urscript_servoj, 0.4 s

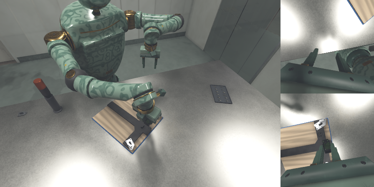R joints 102 14 -69 46 123 -117 -29, 695 -133 96, -2 20 -98, 99 16 1, 22. L joints 110 39 -82 124 137 -119 77, 440 131 121, 1 0 -100, -77 -64 -1, 59. Torso joints 162. Base. Camera 923 -396 643, -50 46 -73, 68 73 0
servoj([1.7817, 0.2460, -1.2057, 0.8042, 2.1401, -2.0434, -0.5101]) # right
rq_move(204) # right
servoj([1.9232, 0.6727, -1.4361, 2.1658, 2.3889, -2.0801, 1.3359]) # left
rq_move(119) # left
set_torso([0.162])
set_base([0.000, 0.000, 0.0000])

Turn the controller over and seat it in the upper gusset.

servoj([1.7594, 0.1572, -1.2954, 0.7127, 1.9719, -2.0164, -0.5058]) # right
rq_move(255) # right
servoj([1.9233, 0.6713, -1.4354, 2.1632, 2.3929, -2.0798, 1.3338]) # left
